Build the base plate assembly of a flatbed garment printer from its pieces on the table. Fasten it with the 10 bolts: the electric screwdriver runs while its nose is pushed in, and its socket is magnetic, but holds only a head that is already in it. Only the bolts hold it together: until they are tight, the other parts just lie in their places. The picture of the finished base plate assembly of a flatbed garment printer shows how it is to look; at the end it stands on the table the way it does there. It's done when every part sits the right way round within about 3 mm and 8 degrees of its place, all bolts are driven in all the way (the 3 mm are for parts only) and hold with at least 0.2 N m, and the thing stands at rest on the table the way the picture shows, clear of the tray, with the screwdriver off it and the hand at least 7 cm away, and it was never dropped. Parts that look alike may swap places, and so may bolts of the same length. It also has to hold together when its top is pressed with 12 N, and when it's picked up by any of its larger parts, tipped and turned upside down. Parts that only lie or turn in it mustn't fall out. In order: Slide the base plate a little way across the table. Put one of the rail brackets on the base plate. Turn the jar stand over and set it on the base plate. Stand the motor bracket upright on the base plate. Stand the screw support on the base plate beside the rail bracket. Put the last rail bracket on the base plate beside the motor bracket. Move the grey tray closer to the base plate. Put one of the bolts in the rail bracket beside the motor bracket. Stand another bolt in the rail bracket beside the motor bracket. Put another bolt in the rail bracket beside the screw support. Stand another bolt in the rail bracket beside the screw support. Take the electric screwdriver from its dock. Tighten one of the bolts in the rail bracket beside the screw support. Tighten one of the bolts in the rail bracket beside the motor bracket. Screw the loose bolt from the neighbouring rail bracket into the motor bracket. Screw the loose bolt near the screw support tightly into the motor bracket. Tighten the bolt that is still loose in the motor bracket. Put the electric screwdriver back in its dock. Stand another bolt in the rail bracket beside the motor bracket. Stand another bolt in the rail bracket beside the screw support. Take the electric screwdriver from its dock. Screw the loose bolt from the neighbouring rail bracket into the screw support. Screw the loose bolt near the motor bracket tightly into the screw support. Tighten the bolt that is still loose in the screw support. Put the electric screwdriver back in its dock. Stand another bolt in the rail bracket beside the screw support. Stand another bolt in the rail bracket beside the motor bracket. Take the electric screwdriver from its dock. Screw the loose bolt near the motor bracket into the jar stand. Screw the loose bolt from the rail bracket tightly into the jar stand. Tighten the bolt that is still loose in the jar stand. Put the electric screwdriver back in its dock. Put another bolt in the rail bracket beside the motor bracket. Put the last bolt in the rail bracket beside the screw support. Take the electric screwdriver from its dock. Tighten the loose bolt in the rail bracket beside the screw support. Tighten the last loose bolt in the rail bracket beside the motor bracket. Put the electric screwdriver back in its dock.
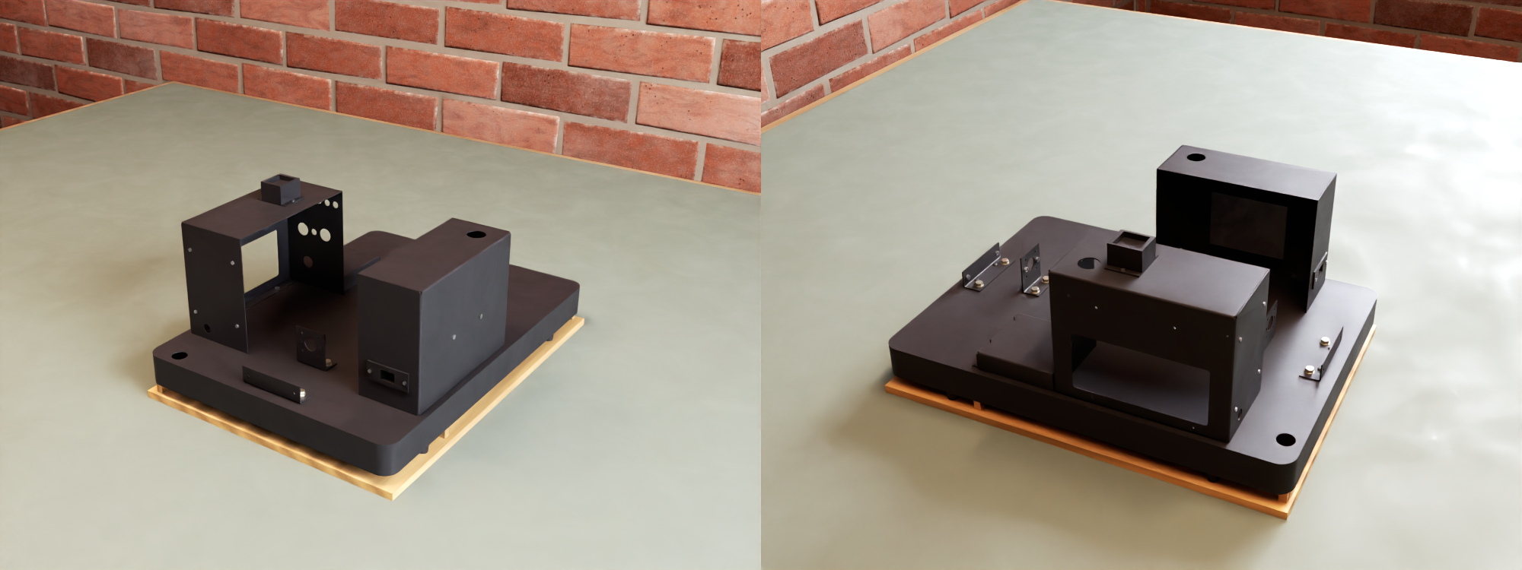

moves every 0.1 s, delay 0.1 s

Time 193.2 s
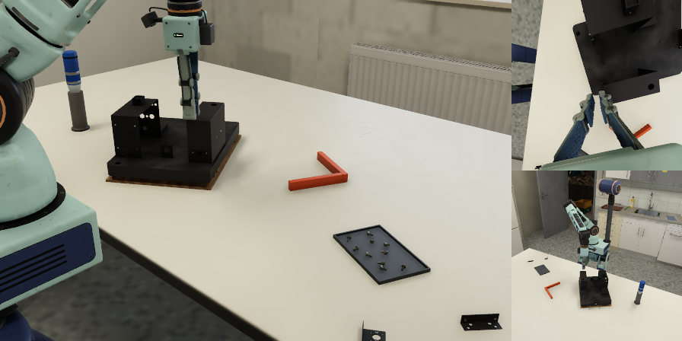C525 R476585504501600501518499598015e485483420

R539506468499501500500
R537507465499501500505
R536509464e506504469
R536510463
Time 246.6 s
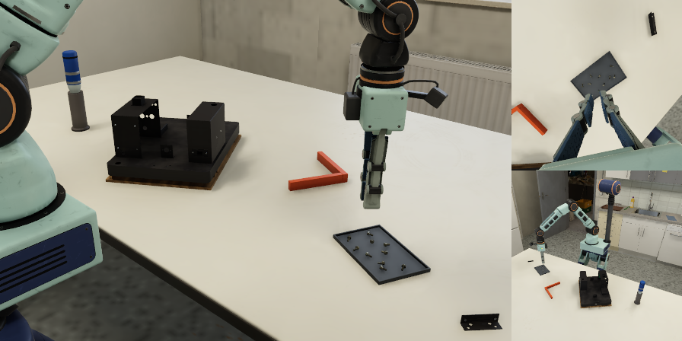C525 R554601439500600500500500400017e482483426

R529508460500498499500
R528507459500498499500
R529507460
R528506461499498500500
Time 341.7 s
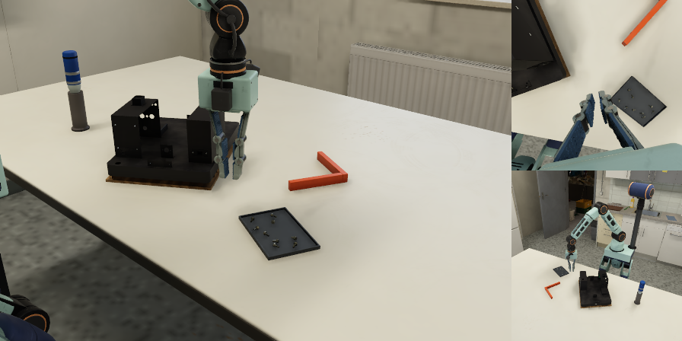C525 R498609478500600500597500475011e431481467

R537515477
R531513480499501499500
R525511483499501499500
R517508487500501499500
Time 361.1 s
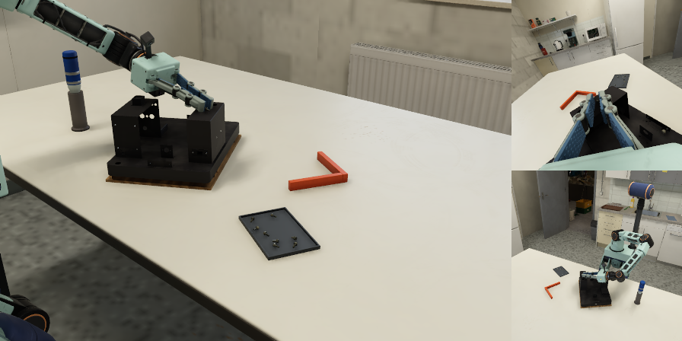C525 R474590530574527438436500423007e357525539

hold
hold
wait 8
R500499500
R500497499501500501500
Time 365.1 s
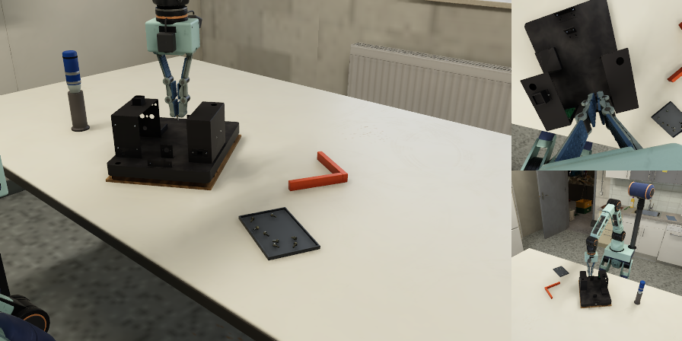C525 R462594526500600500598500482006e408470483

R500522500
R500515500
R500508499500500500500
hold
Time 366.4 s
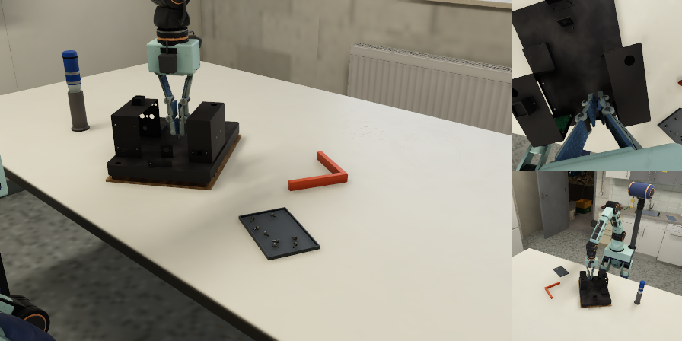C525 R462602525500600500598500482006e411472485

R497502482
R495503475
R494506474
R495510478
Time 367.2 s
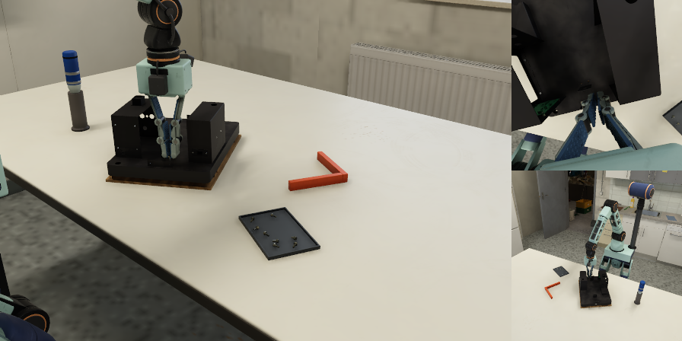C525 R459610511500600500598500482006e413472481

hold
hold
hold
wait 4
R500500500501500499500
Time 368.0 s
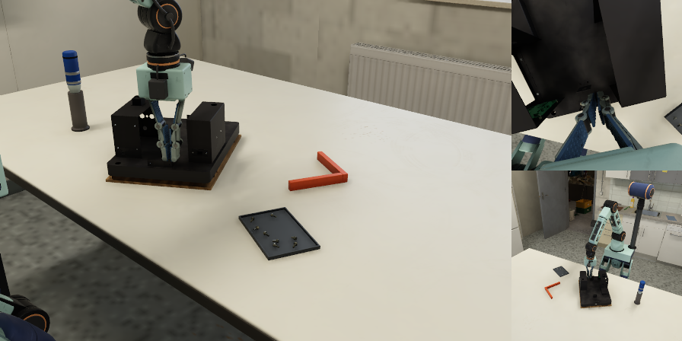C525 R459610511500600500598500482006e413472481

hold
hold
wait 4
R500501500
R500503500
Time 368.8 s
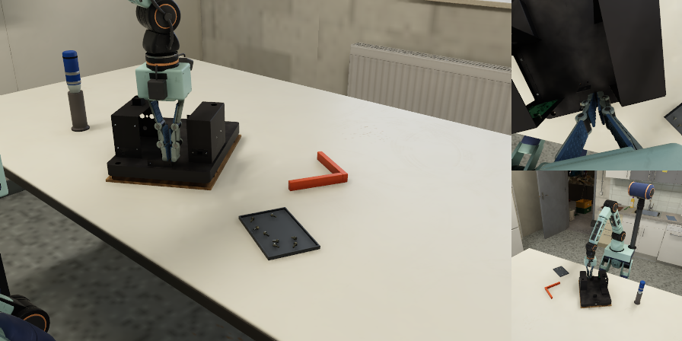C525 R459610511501600501598499482006e413472480

R500504500
hold
hold
hold
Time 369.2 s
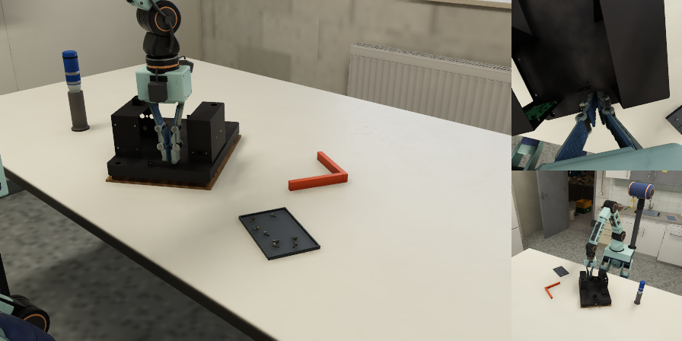C525 R459611511501600501598499482006e413472481

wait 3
R500501500
R500503500
R500503500
hold
hold
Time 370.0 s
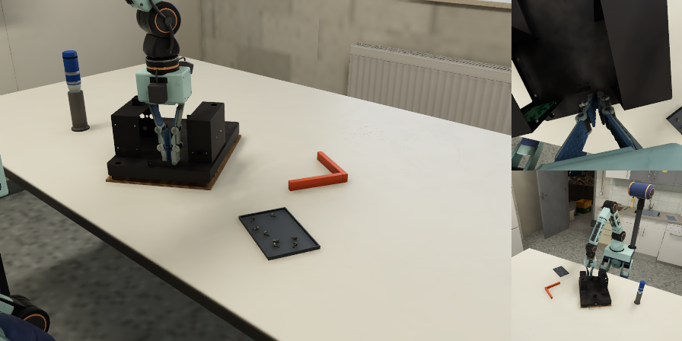C525 R459612511501600501598499482006e414472481

hold
hold
hold
R500501500500500500507
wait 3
R500501500500500500509
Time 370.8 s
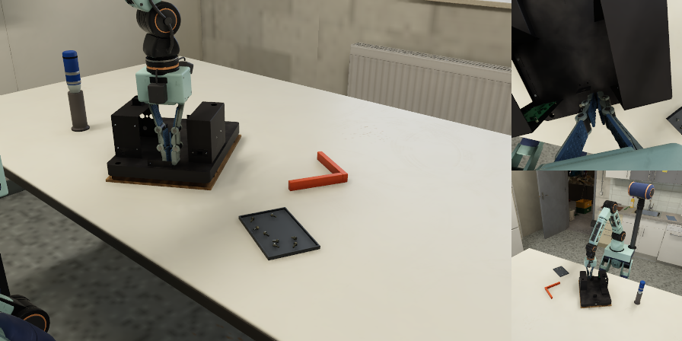C525 R459612511501600501598499482006e414472481

hold
hold
hold
R500501500500500500514
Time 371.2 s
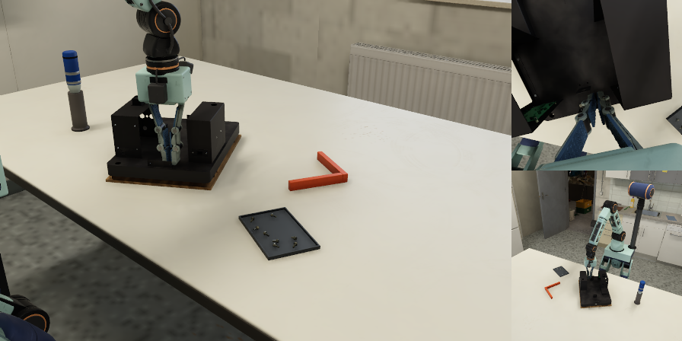C525 R459612511501600501598499482006e414472481

hold
R500501500500500500493
hold
R500501500500500500489
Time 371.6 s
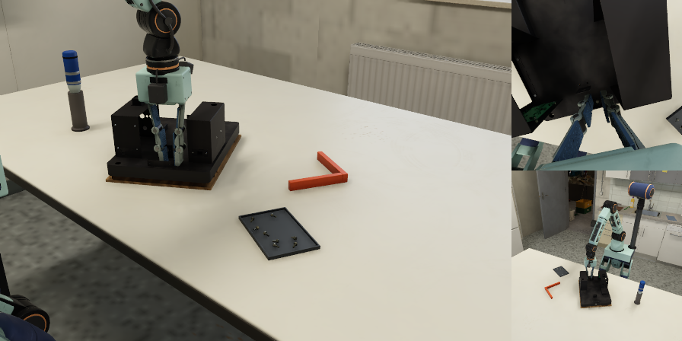C525 R459612511501600501598499482009e414472481

hold
R500500500
hold
hold
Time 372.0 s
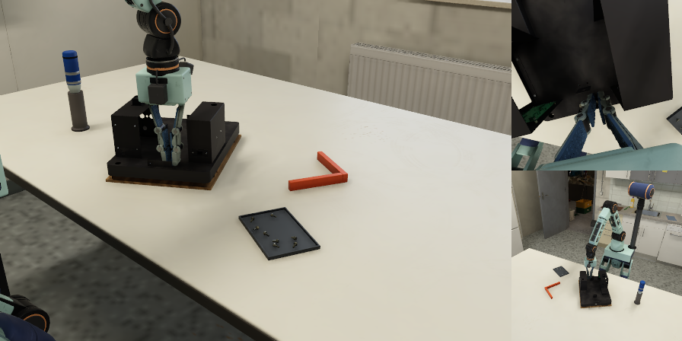C525 R459612511501600501598499482008e414473481

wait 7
R500499500
R500496500
R500493500e501493500
R500495500
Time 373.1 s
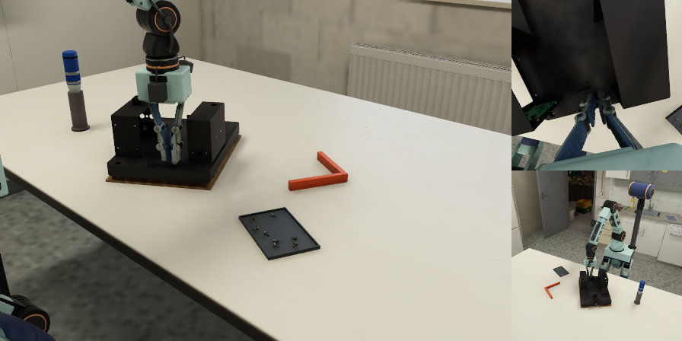C525 R459610511501600501598499482008e414471481

hold
hold
hold
hold
hold
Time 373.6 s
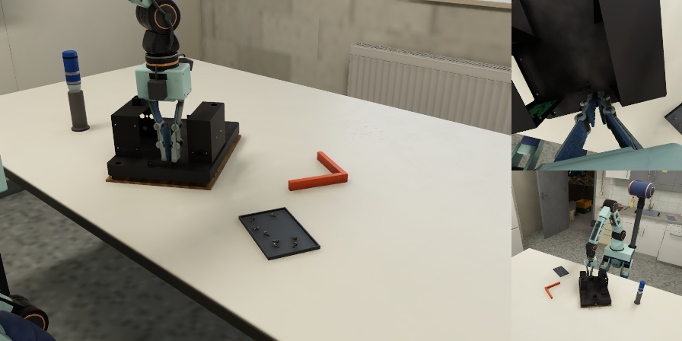C525 R459610511501600501598499482008e414471481

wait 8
R500499500
R500495500500500501500
R500489500
R500482500
R499476500
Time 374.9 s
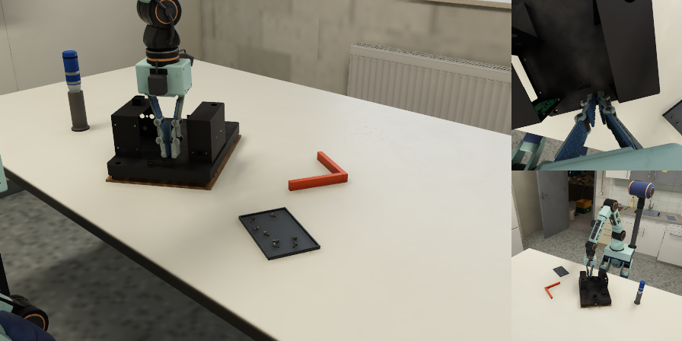C525 R459606511501600501598500482008e412469479

R499471500
R501469499
R503469497500499500500
R506473494500497501500
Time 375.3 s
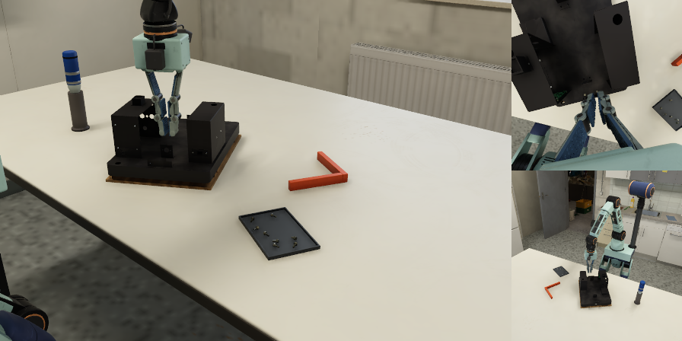C525 R460591510501600501599499483008e404464474

R512481488500495501500
R519491482500493500500
R525502476500490500500
R530509472499488500505
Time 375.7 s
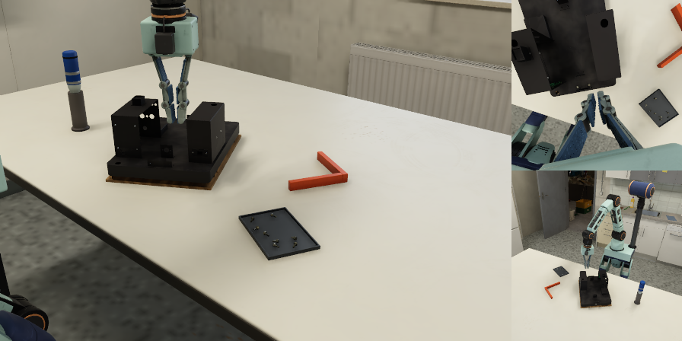C525 R467588503500600501600500494008e406463470

R533514471499488500500
R533516471500488500500
R532518470500487499497
R532518470500487499500
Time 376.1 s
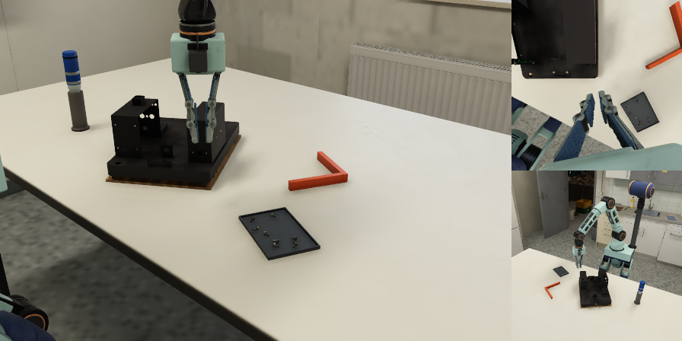C525 R482594490500600501599500513011e418469467

R531517470500488499500
R532517469499488499500
R531517471499488499500
R531518471500487499500
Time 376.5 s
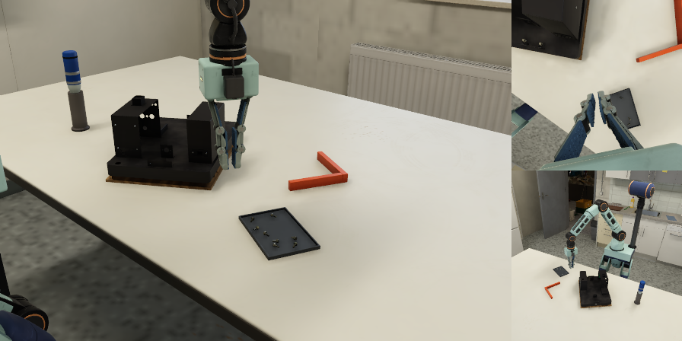C525 R495602477500600500595500531010e429477462

R532518470500487499504
R532517470500488499500
R530518470500488499500
R526518471500489499497
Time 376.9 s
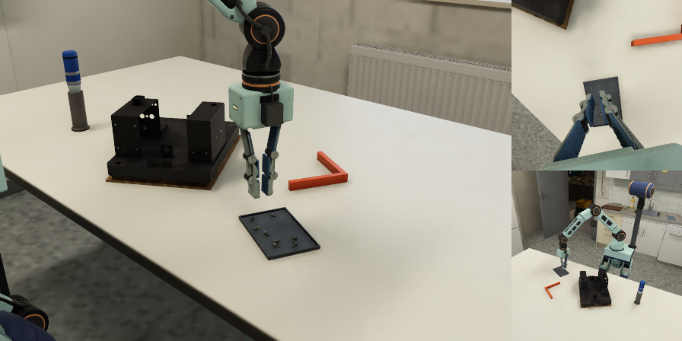C525 R509610464500600500587500549014e440487454

R524515474500490499500
R520511480500492499500
R513507486499495499500
R507505492499497499500
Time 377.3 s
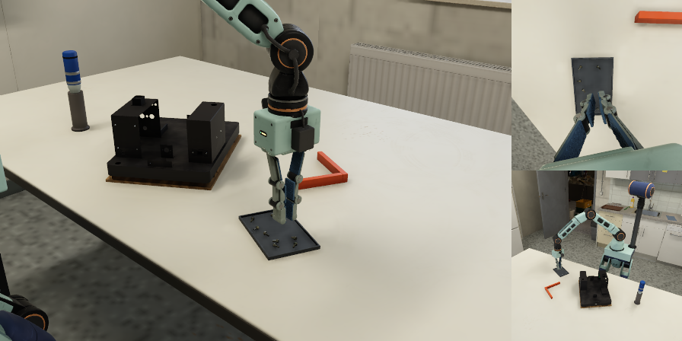C525 R518615454500600500581500559011e446495449

R503502497
hold
R500500500500500500504
hold
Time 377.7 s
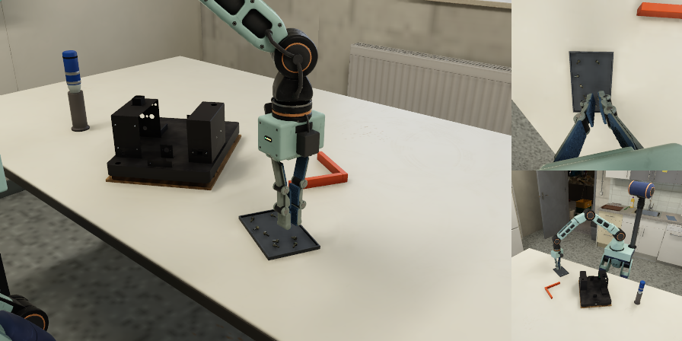C525 R519616453500600500580500560016e447496448

hold
hold
R500500500500500500497
hold
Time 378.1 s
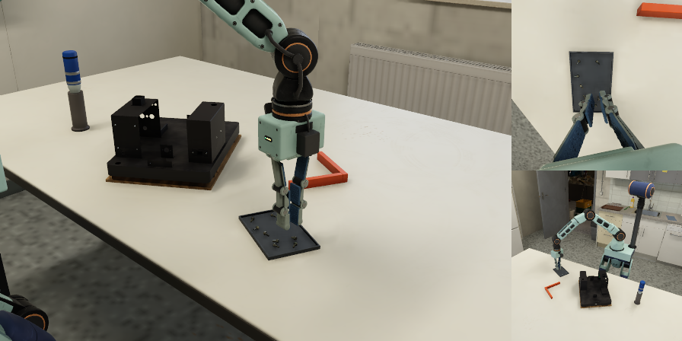C525 R519616453500600500580500560011e447496448

hold
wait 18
R500501499
R501503498
R502507497500499500500
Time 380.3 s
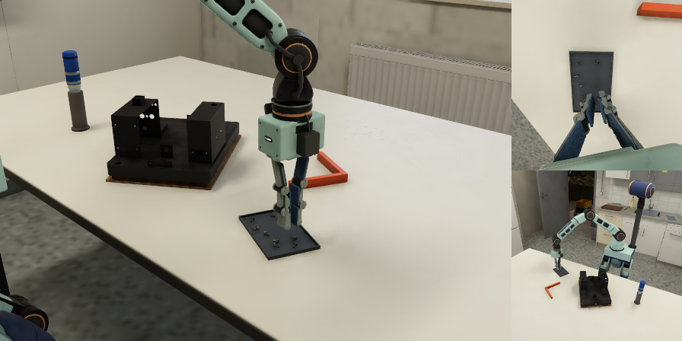C525 R519617453500600500580500560012e447496448

R503511497500498500500
R503511498
R502510498
R501507499
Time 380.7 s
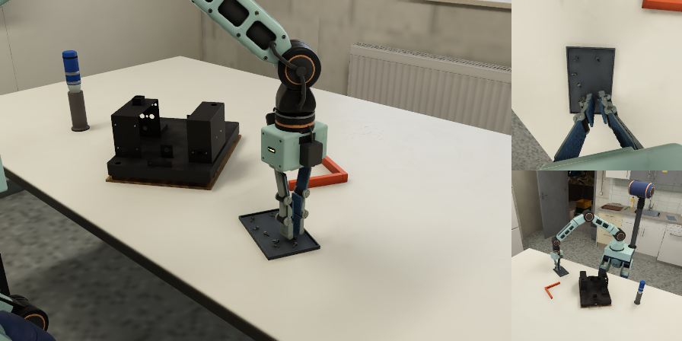C525 R520621452500600500579500562012e449499448

R501505500
hold
hold
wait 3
R500502500500499500494
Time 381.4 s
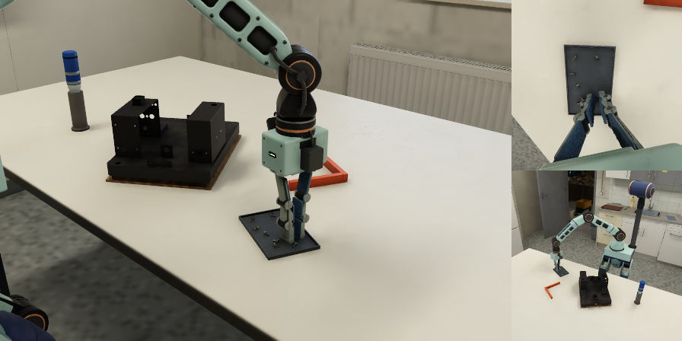C525 R520622452500600500579500562012e449500447

R500502500500499500494
R500502500500500500494
R499498501
R499501501
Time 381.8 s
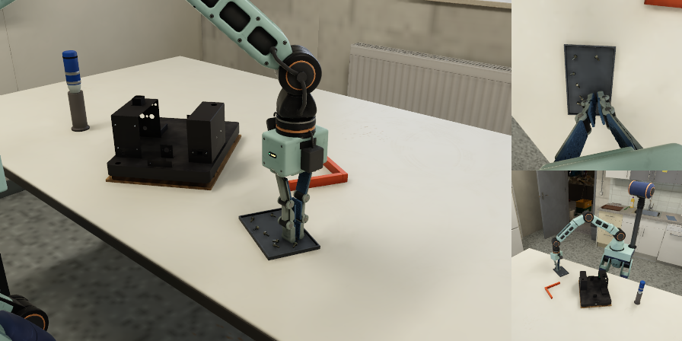C525 R520622452500600500578500562006e449500448

R500502500
hold
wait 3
R500500500
R500496500
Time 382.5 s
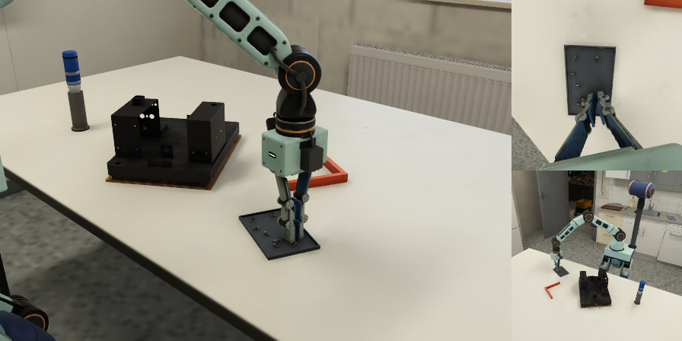C525 R520622452500600500578500562006e449500447

R499490501500501500500
R498484504500504500500
R497479509500508500500
R494478515500514500500
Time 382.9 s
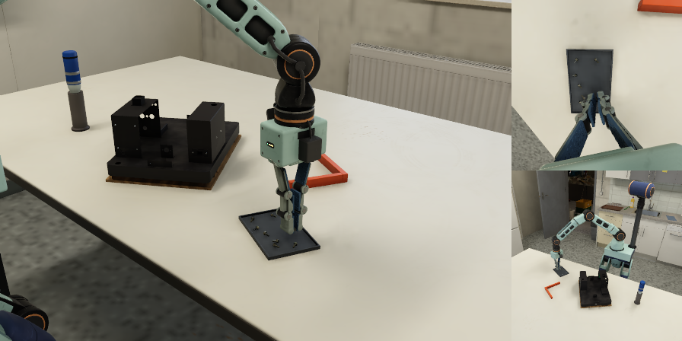C525 R519616454500600500582500557006e447496449

R490478521500522500500
R487481527500529500500
R486482532500533500500
R484484534500535501500
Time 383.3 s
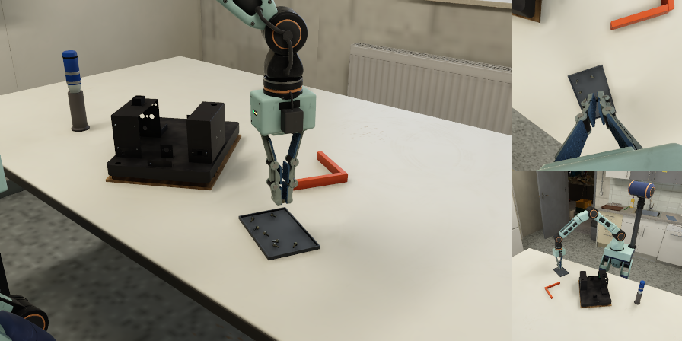C525 R513606467501600500599499513006e441488458

R483485533500536501500
R483484534500537500500
R484483534500536500500e482488528
R484484532500535501500
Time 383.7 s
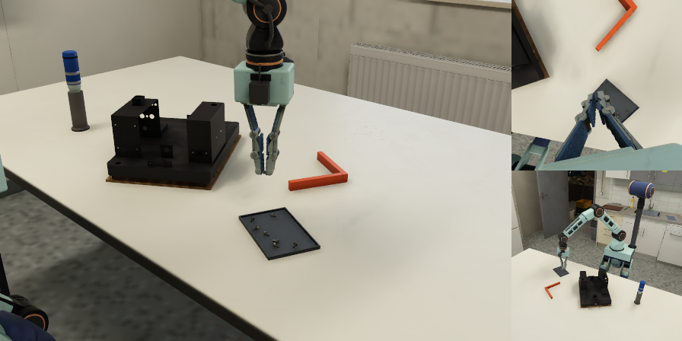C525 R507600480501600500594499465006e433482469

R484484532500536501500
R483483531500536500500
R482484531500536500500
R483484532500537500500
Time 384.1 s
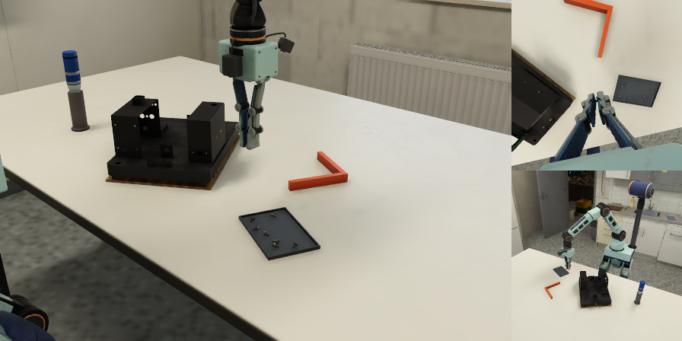C525 R499593494501600500562499422006e425477479

R483485532500537501500
R482487530500536501500
R481488529500536500500
R481490529500536500500
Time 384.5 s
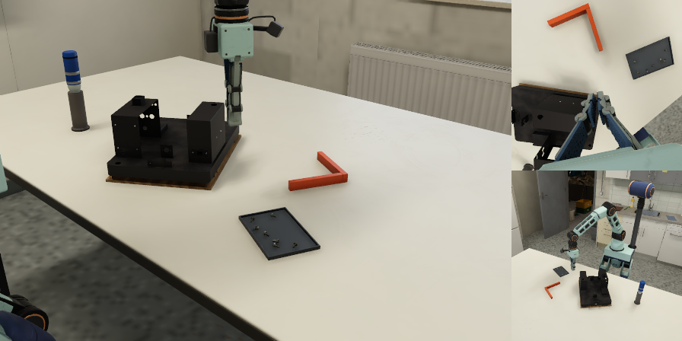C525 R491587507501600500511500401006e416475487

R482492530501536500500
R482496530500536500500
R482498528500534501500
R484500526500529501500
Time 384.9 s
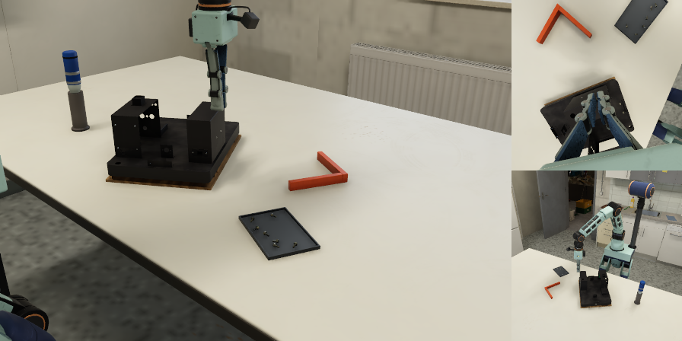C525 R482584522500600500453500411006e409474494

R487501521500523500500
R491502514500516500500
R495502508501510500500
R498501503
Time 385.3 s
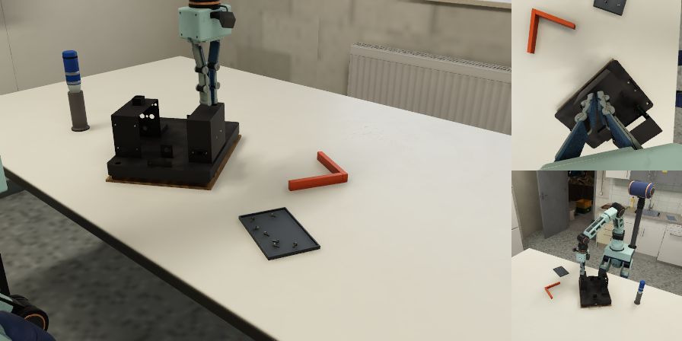C525 R479585527500600500435500424006e406475498

hold
hold
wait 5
R500501500
R500504500
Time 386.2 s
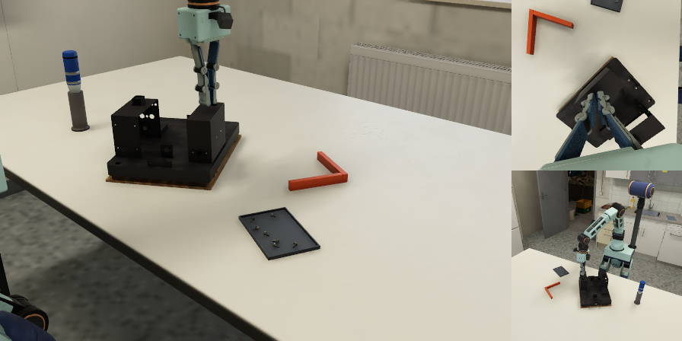C525 R478585527500600501436501423006e406475497

R500507500
R500509500
R500508500
R500506500
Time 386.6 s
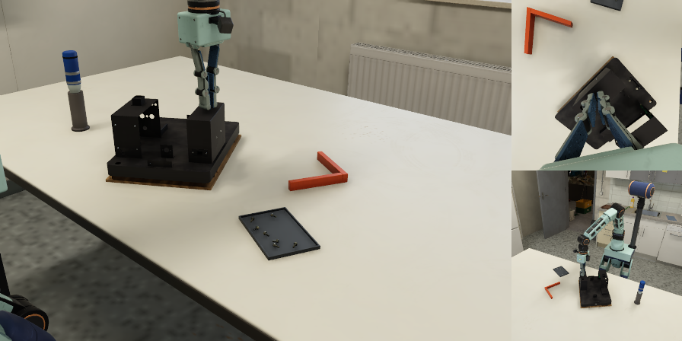C525 R478588527500600500436500423006e407476498

hold
hold
hold
hold
hold
